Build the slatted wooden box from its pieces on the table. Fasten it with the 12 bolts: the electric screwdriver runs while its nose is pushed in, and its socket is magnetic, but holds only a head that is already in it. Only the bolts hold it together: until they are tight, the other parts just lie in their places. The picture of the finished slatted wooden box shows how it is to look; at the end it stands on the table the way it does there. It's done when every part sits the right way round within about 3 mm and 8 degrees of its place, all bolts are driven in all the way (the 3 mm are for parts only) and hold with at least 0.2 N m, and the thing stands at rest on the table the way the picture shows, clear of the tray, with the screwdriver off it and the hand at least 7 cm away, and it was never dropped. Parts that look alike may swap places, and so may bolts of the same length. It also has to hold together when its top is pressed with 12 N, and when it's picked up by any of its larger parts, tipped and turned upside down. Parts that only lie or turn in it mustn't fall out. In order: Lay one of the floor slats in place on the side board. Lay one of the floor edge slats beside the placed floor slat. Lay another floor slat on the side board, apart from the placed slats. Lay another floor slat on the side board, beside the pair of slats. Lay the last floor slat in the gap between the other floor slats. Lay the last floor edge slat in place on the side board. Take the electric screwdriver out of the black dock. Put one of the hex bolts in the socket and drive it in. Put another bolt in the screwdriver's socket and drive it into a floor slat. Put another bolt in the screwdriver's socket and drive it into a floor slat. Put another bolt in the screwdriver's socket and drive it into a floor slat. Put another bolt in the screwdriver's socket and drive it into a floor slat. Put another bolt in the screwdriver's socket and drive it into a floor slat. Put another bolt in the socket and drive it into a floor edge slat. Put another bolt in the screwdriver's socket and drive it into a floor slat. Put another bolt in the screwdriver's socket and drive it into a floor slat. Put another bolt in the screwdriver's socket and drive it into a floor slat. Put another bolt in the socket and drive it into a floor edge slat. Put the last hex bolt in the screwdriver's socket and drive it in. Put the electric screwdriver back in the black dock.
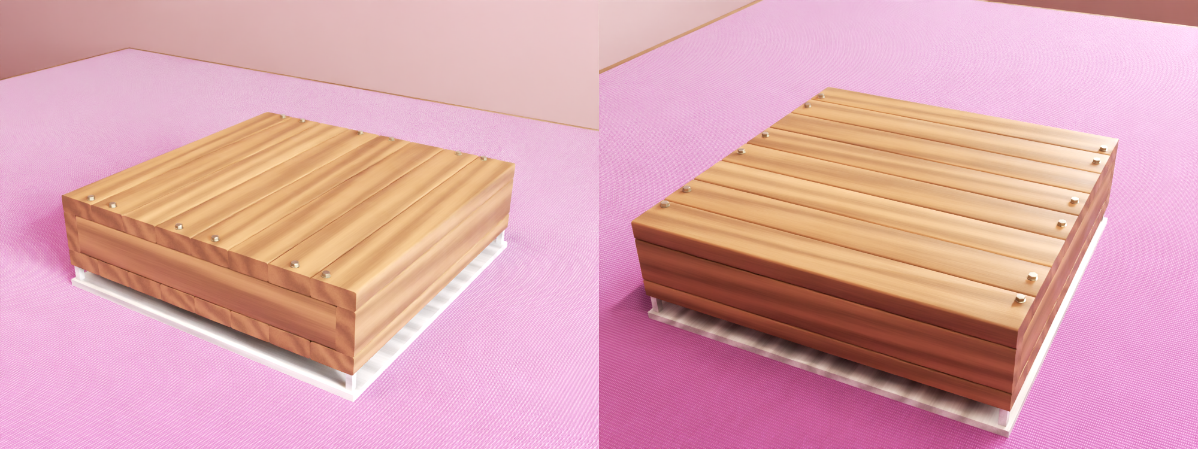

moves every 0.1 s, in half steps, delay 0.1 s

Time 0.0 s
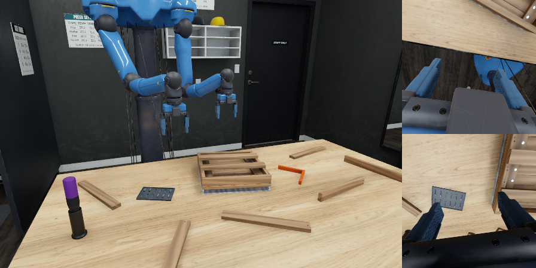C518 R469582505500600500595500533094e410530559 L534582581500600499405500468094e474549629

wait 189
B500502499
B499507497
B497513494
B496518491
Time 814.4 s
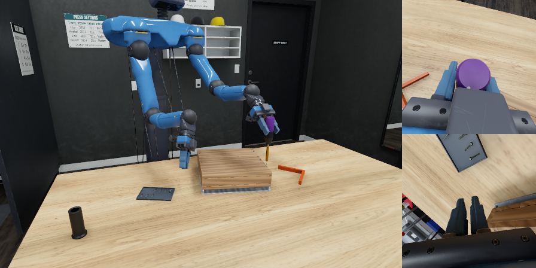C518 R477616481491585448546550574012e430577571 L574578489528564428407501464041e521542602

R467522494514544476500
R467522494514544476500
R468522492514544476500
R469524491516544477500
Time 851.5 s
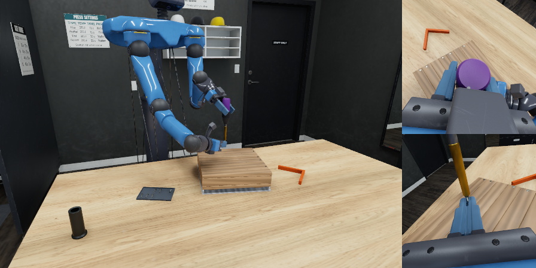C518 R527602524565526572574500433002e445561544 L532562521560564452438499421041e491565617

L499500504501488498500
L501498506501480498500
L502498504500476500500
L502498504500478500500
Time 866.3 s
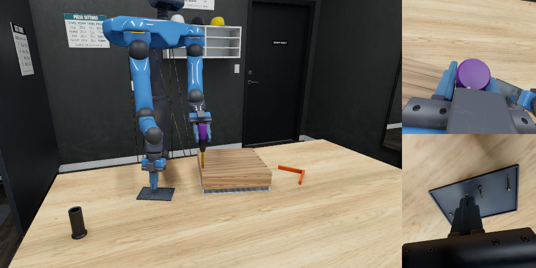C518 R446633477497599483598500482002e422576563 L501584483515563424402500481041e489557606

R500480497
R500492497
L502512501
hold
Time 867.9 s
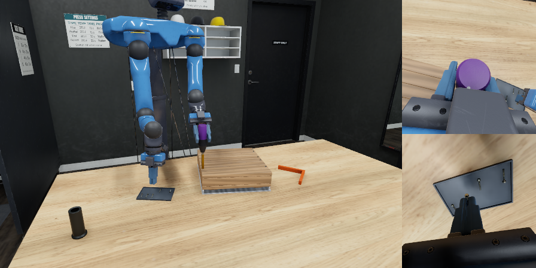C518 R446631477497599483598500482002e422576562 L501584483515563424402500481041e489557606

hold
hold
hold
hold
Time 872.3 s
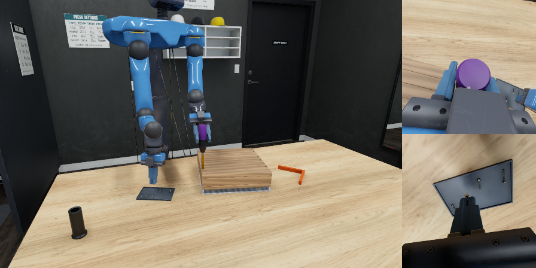C518 R446631477497599483598500482002e422576562 L501584483515563424402500481041e489557606

hold
hold
hold
hold
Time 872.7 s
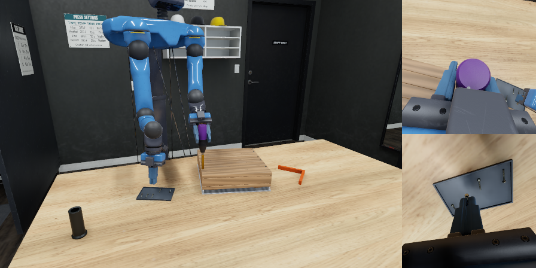C518 R446631477497599483598500482002e422576562 L501584483515563424402500481041e489557606

hold
hold
hold
hold
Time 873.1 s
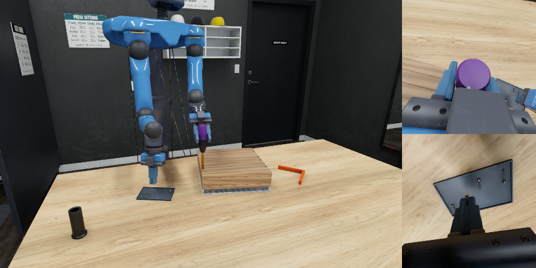C518 R446631477497599483598500482002e422576562 L501584483515563424402500481041e489557606

hold
hold
R505498504504502498500
R512496507508506493500
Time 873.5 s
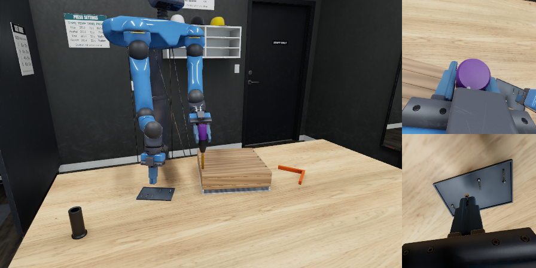C518 R446631477497599484598500482002e422576562 L501584483515563424402500481041e489557606

R523492513517510488500 L500508500
R532490521527514483500
R541486525533516478500
R547484528538520474500
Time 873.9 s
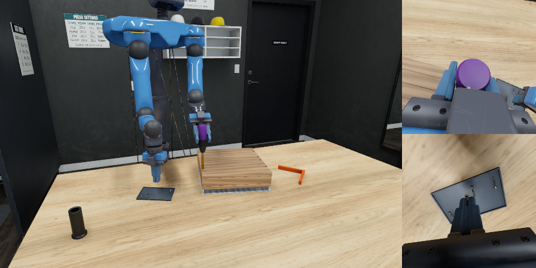C518 R452629481507600498596493473002e423574557 L501584483515563424402500481041e489557606

R549480529541522474500 L502508501
R549478532543520473500
R550478530541520471500 L502510501
R551480529541522471500 L500510500
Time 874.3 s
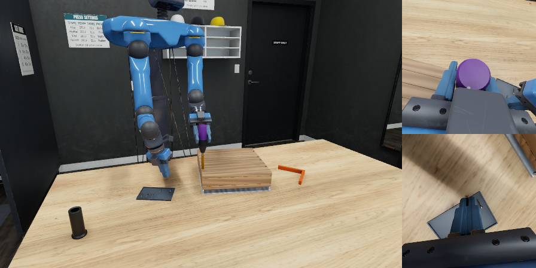C518 R463625487528593526588486455002e424570548 L501585483515563424402500481041e489557606

R551478529541522471500
R550478527540520473500
R548478523540520473500 L502510501
R546478522541522471500
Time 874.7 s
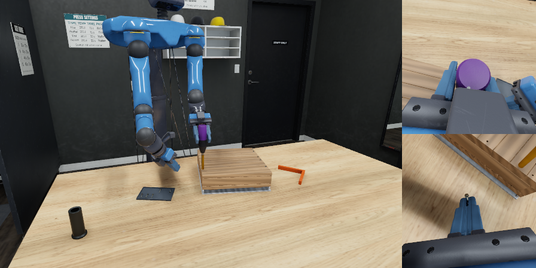C518 R475619494554570547575486435002e424567544 L501585483515563424402500481041e489557606

R548474523540522473500
R550474524540522473500
R546476522538520474500 L502510501
R539478519534518476500
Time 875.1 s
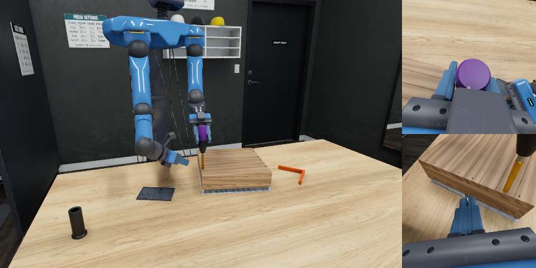C518 R485614499572545553562492422002e424567542 L501585483515563424402500481041e489557606

R528482513527514483500
R519488508517508488500
R510494503508504493500
R504498501
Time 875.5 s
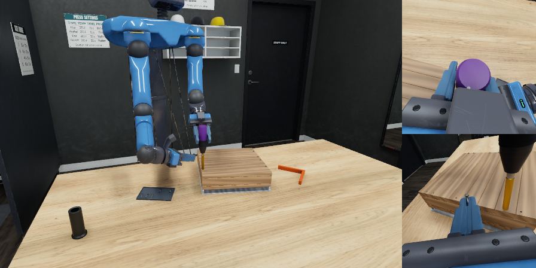C518 R490611501581526553555500416002e424567543 L501585483515563424402500480041e489557606

hold
hold
hold
hold
hold
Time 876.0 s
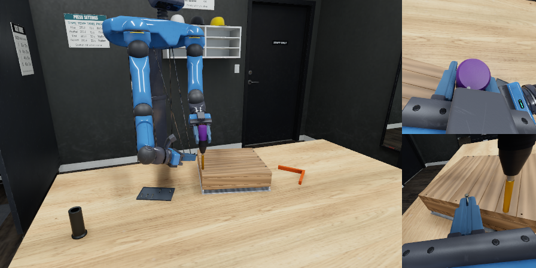C518 R491611501581526552554500416002e424567543 L501585483515563424402500481041e489557606

hold
hold
hold
hold
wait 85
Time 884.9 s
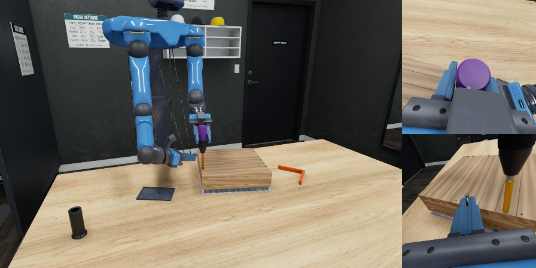C518 R491611501581526552554500416002e424567543 L501585483515563424402500481041e489557606

hold
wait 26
L502506501
L500498500
L499490502
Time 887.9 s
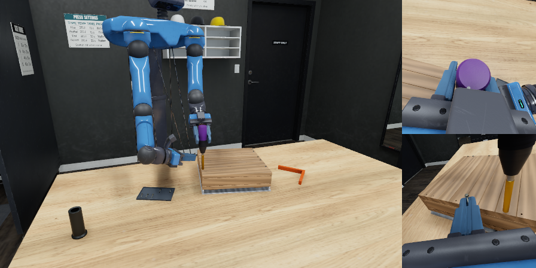C518 R491611501581526552554500416002e424567543 L501585483515563424402500481041e489557606

L495478506501506498500
L489458514500514500500
L480444525502522501500
R499498504500500500500 L468442536500532500500
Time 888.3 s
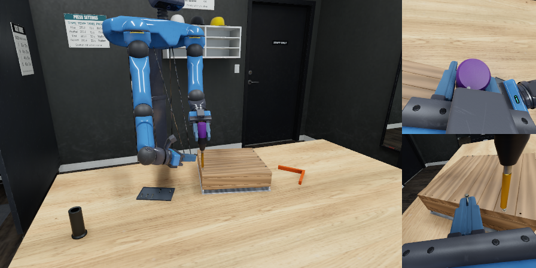C518 R491611501581526552554500416002e424567543 L499579484509563423401500488041e490558608

L461444543499540502500
L462454541499542502500
L468466536500536500500
L477482525500526500500
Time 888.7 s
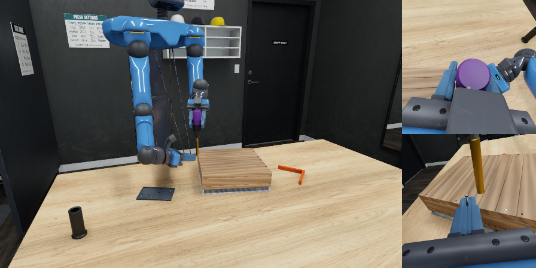C518 R491611501581526552554500416002e424567543 L492569493488563424401500516041e492561612

L487494516500516500500
L494502508
L497502503
hold
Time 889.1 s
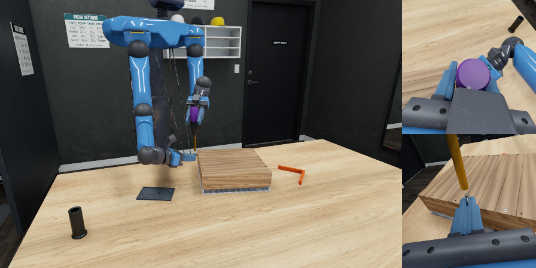C518 R491611501581526552554500416002e424567543 L489568496480563425403500526041e493562613

R499498502
hold
L500498503
R500498500
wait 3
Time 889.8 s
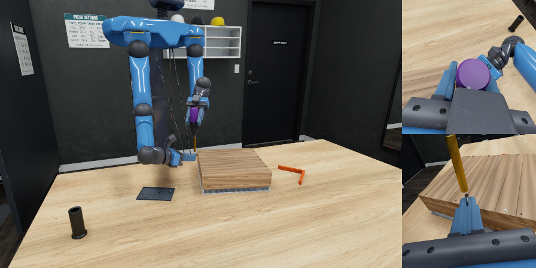C518 R491611501581526552554500416002e424567543 L489569496480563425403500526041e493562613

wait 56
L500500500
L500504500
L500506500
L500506500
L500504500
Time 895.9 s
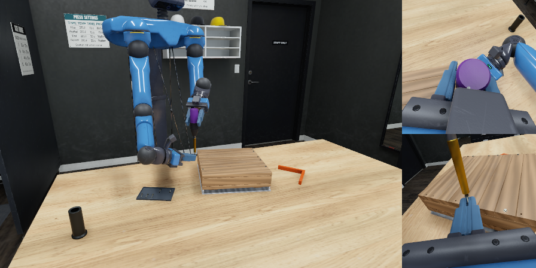C518 R491611501581526552554500416002e424567543 L489570496480563425403500526041e493562613

L500502503
L502500501498490499500
L504500501498480499500
L503498500500474500500
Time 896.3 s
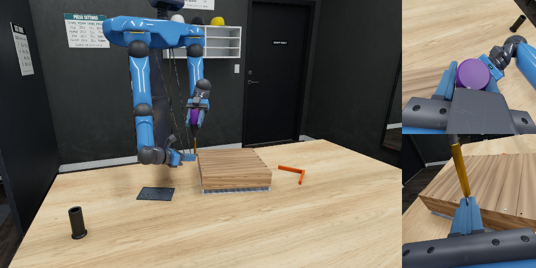C518 R491611501581526552554500416002e424567543 L490571496484563424402501521041e492563614

L502498501500474500500
L502498501500482500500
hold
hold
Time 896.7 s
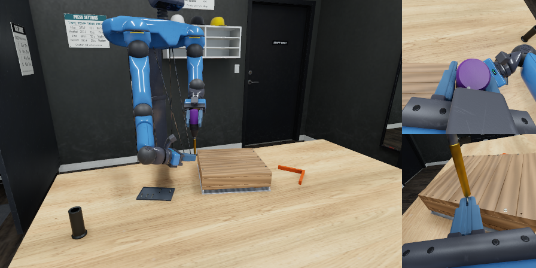C518 R490611501581526552554500416002e424567543 L490571495496563423400501505041e489564615

hold
hold
hold
hold
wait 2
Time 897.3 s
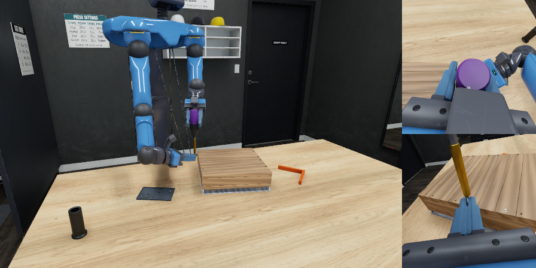C518 R491611501581526552554500416002e424567543 L490571495496563423400500505041e489564615

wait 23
L499494502
L499492502
hold
hold
hold
hold
hold
hold
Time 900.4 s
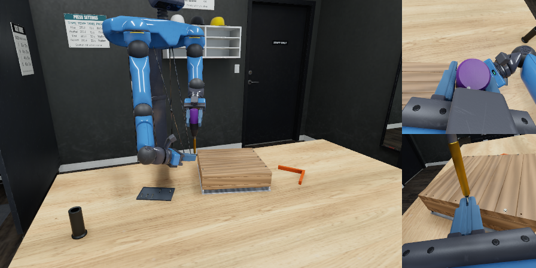C518 R491611501581526552554500416002e424567543 L490570495496563423400500505041e489563614

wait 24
L500498503
L500500503
L500500503
L500502503
L499500502500504500500
L497500500500514500500
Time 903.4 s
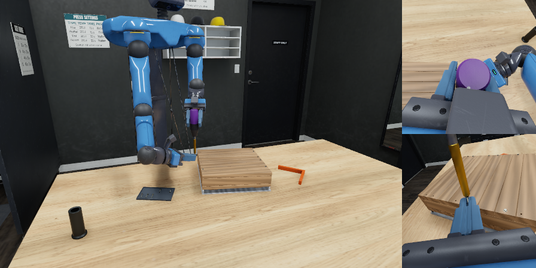C518 R491611501581526552554500416002e424567543 L490571496496563423400500506041e489564615

L496498502500520500500
L496498502500522500500
L496496502500518500500
L497496503498510499500
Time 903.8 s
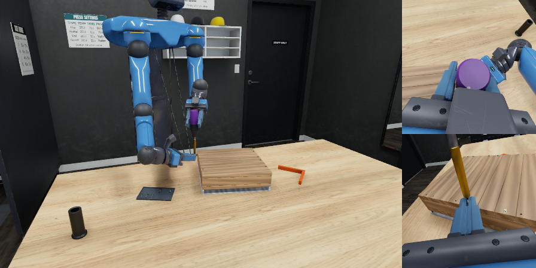C518 R491610501581526552554500416002e424567543 L490571496484563424402500520041e492563614

L499496502
hold
hold
hold
hold
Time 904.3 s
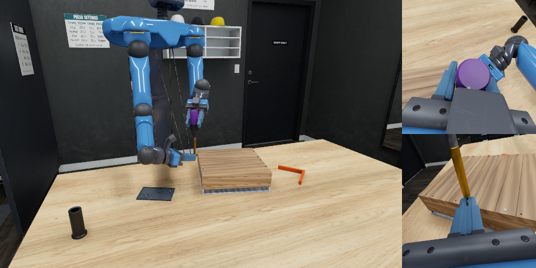C518 R491610501581526552554500416002e424567543 L489571496483563425403500523041e492563614

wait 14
R499500502500500500514
R499500502500500500510
hold
hold
hold
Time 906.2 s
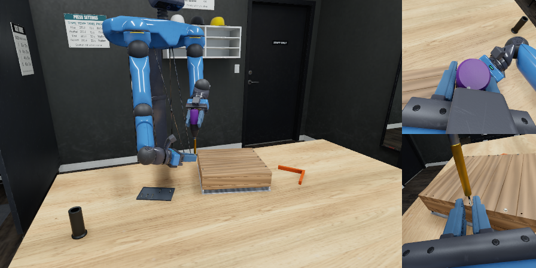C518 R490611501581526552554500416012e424567543 L490571496483563424403501523041e492563614

R496500499 L499494502
R489500494 L499486502
R476502486496498502500 L503482493
R462506477491494505500 L509482482500498500500
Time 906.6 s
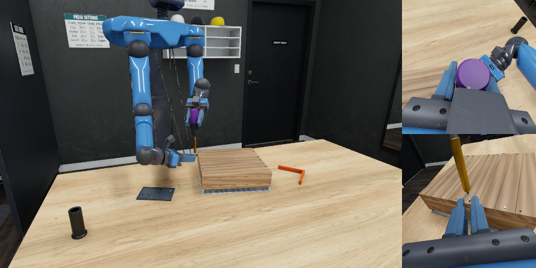C518 R487611499580528553555499417012e424566542 L490568494483563424403501523041e492562613

R456514472483490512500 L519492461500496500500
R453522470472486519500 L529508441502494501500
R453526470464482522500 L533520434502492501500
R453526470462480526500 L532526438500492500500
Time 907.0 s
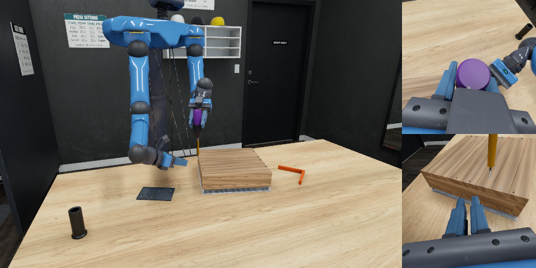C518 R477616493571547553563491423012e422563537 L495571483486563424402500519041e494554604

R453526472460478527500 L526528454
R453524472459478526500 L517524475500498500500
R451524471459478526500 L508518491500498500500
R449524467460478527500 L501510498
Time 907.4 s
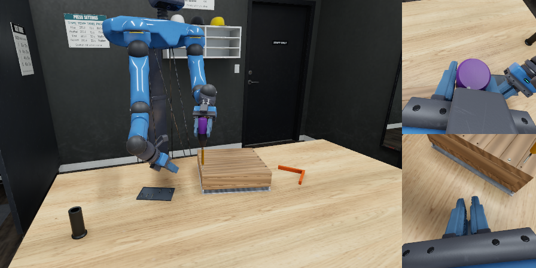C518 R465622485548577542579484441012e422564538 L499577476488563424401500516041e496548599

R449522467460478527500 L500504500
R449520467459478526500
R451520468459478526500
R452520467459478526500
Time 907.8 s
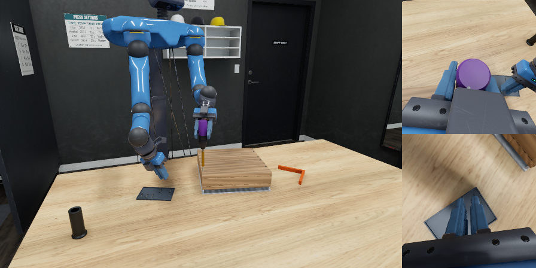C518 R455627479528593525589485458012e422567543 L499577475488563424401500516041e496548599

R451518466459478526500
R451518466460478527500
R455520466462480526500
R459520467464482522500
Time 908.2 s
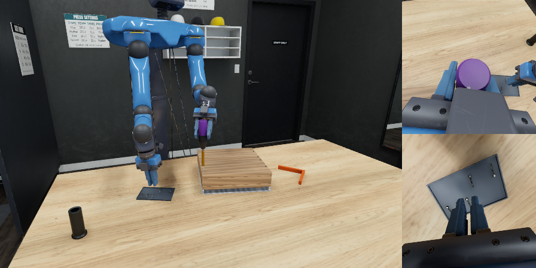C518 R444631470504600495598495479012e422571550 L499577475488563424401500516041e496548599

R470524476472486516500
R481528485481490511500
R491526492489494507500
R495518496
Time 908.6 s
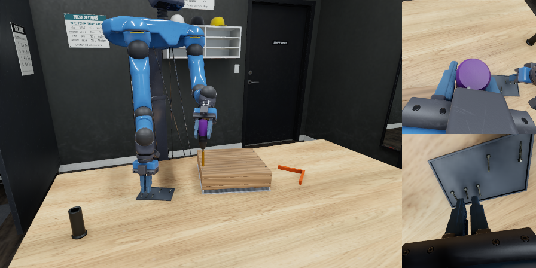C518 R440636467498599483599500486012e422573554 L499577475488563424401500516041e496548599

R498510499
hold
hold
R500498503
hold
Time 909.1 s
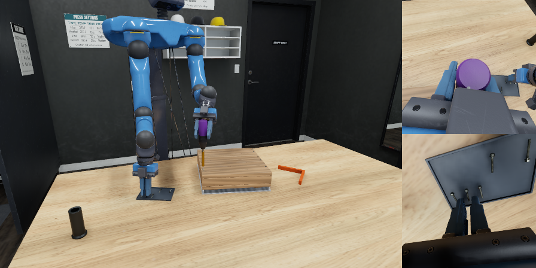C518 R440638467498598483599500486012e422573554 L499577475488563424401500516041e496548599

hold
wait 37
L500498503
R499502502 L500500503
R500506503 L502504504
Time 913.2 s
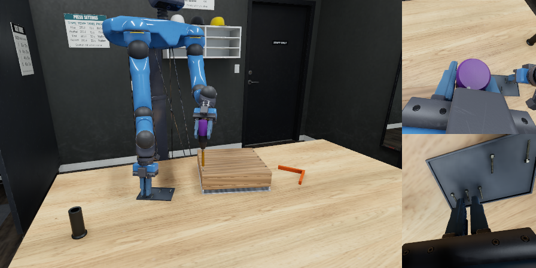C518 R440638467498599483599500486012e422573554 L499578476488563424401500516041e496548599

R500510503 L500504503
R499512502 L500504503
R500510500 L502502501
R500506500 L502502501
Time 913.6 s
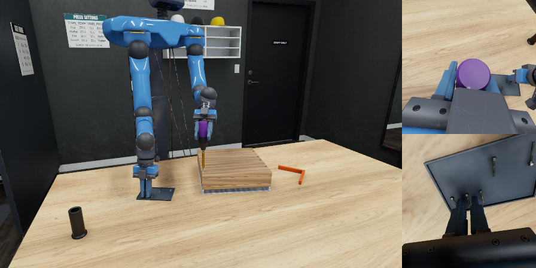C518 R440641467498599483599500486012e422573554 L500579476488563424401500516041e496549599

L499500502
hold
hold
hold
hold
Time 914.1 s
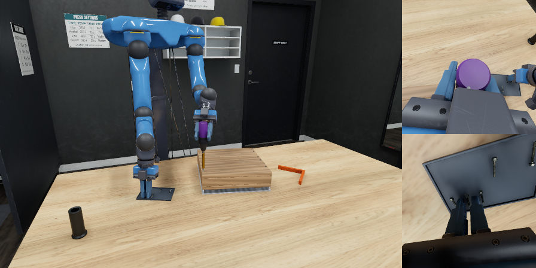C518 R440641467498599483599500486012e422573554 L500580476488563424401500516041e496549600

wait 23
R500502500500500500497 L502500501
L500506503
L499512502
L500514500
R500502500500500500497 L500510500
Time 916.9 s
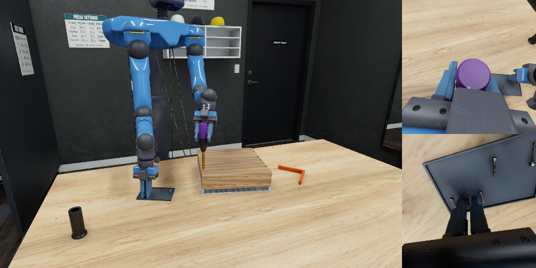C518 R440641467498599483599500486008e422573554 L500582476488563423401500516041e496549600

L502504501
L502504501
R500502500500500500497 L500506500
L500508500
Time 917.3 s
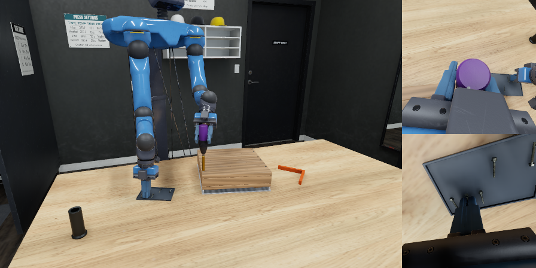C518 R440641467498599483599500486002e422573554 L500583476487563423401500516041e496549600

L500510500
R500498500500500500505
R499488502 L502510501
R500474500
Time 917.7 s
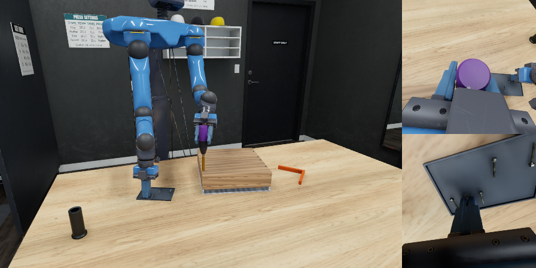C518 R440640467498599483599500486002e422573554 L500584476487563423401500516041e496549600

R498460499
R498456499 L502510501
R500466500
R501480498 L500510500
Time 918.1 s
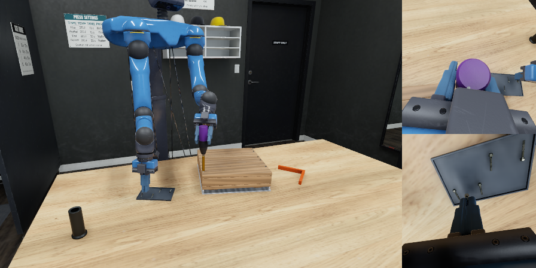C518 R440632467498599483599500486002e421573555 L500584476487563423401500516041e496549600

R501492498
L500510500
hold
L502510501
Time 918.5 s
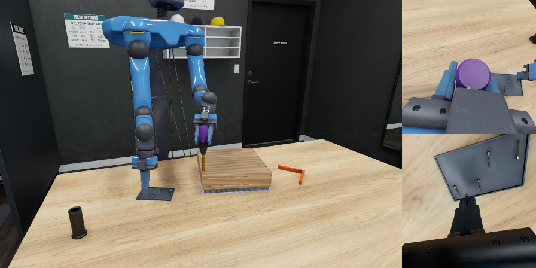C518 R440630467498599483599500486002e421573554 L500584476488563423401500516041e496549600

hold
hold
hold
hold
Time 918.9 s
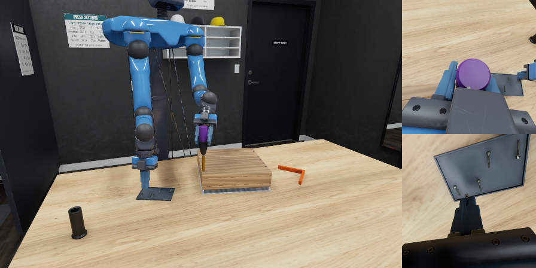C518 R440630467498599483599500486002e421573554 L500584476487563423401500516041e496549600

hold
hold
hold
hold
